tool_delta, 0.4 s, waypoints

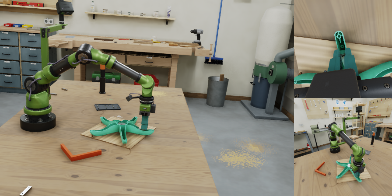R 29 573 1362, 0 100 0, -12 0 -99, 11. Camera 626, 2 30 95, 100 -7 0

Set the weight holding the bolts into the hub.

R501499504500500500489
